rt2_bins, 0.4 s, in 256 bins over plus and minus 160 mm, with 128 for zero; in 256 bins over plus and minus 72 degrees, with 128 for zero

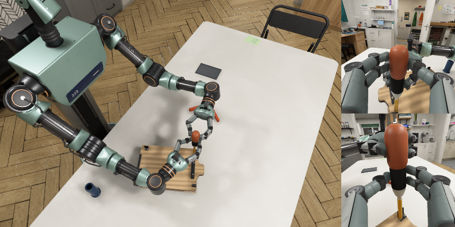R 660 28 214, 19 98 1, 98 -19 0, 22, tips 0 -20 145, 12 20 146, -12 20 147. L 662 40 263, 15 -99 -4, -99 -15 -1, 27, tips 0 23 145, 12 -21 146, -12 -21 146. Base. Camera 831 -374 1088, -32 46 -83, 86 51 -5

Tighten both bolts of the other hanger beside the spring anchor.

0 128 128 125 128 128 128 240 128 128 128 128 128 128 128 128 128 128 128 125 128 128 128 230 128 128 128 128 128 128 128 128 128 128 128 128
